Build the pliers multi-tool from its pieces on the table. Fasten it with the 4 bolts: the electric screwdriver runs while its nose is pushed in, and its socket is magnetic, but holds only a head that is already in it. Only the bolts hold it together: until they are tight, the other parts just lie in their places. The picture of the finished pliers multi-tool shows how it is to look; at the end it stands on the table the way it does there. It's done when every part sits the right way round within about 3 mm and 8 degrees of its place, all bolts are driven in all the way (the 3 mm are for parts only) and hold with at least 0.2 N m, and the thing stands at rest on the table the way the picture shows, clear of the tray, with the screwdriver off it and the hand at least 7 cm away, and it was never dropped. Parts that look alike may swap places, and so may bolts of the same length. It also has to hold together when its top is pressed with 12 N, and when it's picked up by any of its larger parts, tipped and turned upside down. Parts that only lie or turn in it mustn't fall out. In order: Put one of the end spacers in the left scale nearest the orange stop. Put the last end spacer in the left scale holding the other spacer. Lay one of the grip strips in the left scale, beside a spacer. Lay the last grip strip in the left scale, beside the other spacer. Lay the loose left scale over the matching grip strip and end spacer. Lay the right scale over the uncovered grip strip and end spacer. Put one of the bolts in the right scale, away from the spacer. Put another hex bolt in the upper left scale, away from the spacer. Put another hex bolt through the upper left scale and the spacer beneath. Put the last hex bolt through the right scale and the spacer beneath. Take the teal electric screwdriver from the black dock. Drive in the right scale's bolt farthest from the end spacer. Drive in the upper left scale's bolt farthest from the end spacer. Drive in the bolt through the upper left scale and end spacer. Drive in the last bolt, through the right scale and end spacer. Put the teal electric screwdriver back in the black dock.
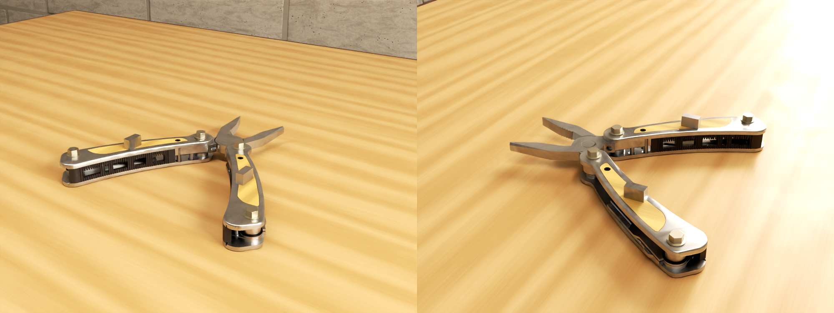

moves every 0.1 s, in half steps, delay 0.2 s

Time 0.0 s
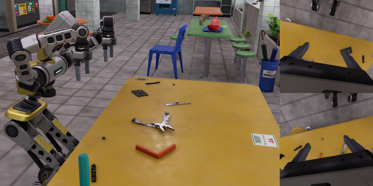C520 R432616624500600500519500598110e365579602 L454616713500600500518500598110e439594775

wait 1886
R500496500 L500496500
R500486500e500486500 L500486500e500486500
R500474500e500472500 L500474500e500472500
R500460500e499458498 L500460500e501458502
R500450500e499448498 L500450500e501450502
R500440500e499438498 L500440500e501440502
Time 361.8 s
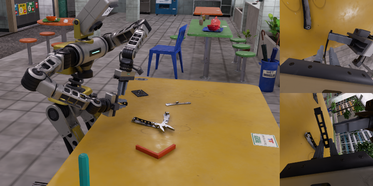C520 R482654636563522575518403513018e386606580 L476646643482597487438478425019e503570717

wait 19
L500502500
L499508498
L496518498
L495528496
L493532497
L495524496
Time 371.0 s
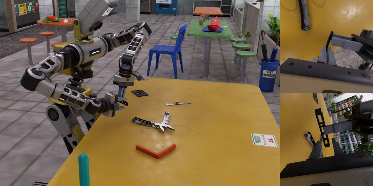C520 R480654635562522575518403514036e385606581 L477654643482597487436478426005e504574715

R476500484492462505500 L580528533501532490500
R479502492490450506500 L591532535503538489500
R483506499487442506500 L595534535503542489500
R485506502484438505500 L594532533503542489500
R487506501483436503500 L594532533503542489500
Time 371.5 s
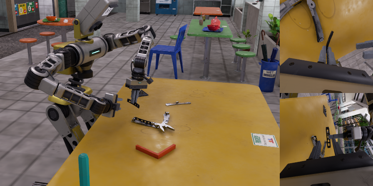C520 R475654631530531590514405528036e394604579 L497661652487599493415485449005e511581723

R488506500484436501500 L594532533503542489500
R487508499486436500500e597486512 L592534534503542489500
R488508496485436498500 L588534532501542490500
R490506495483436496500 L585532529501538490500
R490506495485438495500 L574532527501534490500
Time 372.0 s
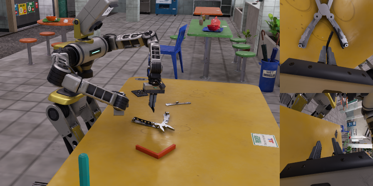C520 R471656631476544586493410544036e419601582 L522670661494600499401494485005e516589728

R490506492486438492500 L555532520500526493500
R491508489486438490500 L535534511501516494500
R494506490488438489500 L517532504500508496500
R495506489491436489500 L504528500
R497506488491436486500 L502520499
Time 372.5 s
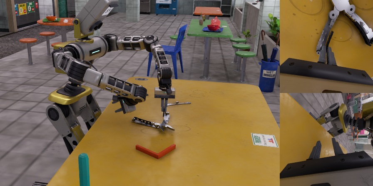C520 R469658628439557554460418541036e437598589 L535679666500600500400500505005e517596730

R499508487493438485500 L500512500
R499506487493438485500
R500506488495438484500e525478522
R503506489498438485500 L500500500
R504506488500438486500
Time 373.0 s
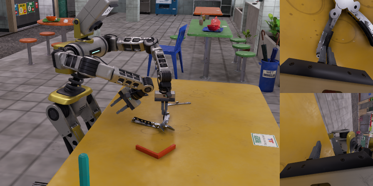C520 R469660625428570506431428510036e446594596 L535682666501600500400501505005e517598729

R507504489502438485500
R506504491502446485500
R504502495502468492500
hold
hold
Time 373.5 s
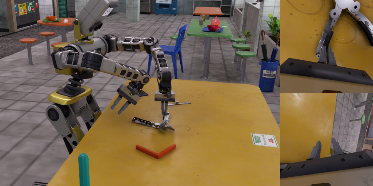C520 R470660623440577478426436478036e447591598 L535682666501600500400501505005e517598729

hold
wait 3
R502502499501486497500
R507504496504462491500
R510504494506444487500
R510504494509438487500
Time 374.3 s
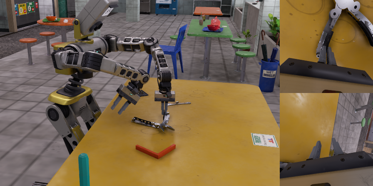C520 R470661622443578474427437472036e447590598 L535682665501600500400501505005e517598729

R508506495511438488500
R510506496512438490500
R510506496514436491500e476486484
R511506498514436491500
R509504499515438493500
